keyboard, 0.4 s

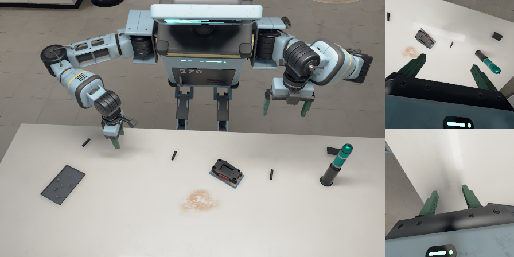R -297 994 755, 1 100 0, -10 0 -99, 58. L 286 737 668, 0 100 0, 100 0 -5, 110. Base. Camera 1073, 0 78 63, 100 0 0

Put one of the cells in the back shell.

R> a85 f2 w22 e13 j1
